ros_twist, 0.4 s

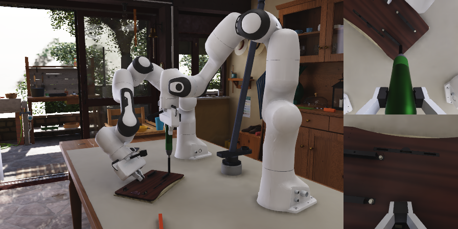R 453 -55 31, -51 52 -69, 71 71 0, 0. L 306 -71 225, 3 -1 -100, -14 -99 0, 33. Camera 863 1145 487, -42 -90 -14, -90 43 -1

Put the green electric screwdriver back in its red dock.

right_twist: {linear: {x: 0.000, y: 0.000, z: 0.002}, angular: {x: 0.00, y: 0.00, z: 0.00}}
right_gripper: {position: 0.000}
left_twist: {linear: {x: 0.000, y: 0.001, z: 0.104}, angular: {x: 0.00, y: 0.00, z: 0.00}}
left_gripper: {position: 0.000}
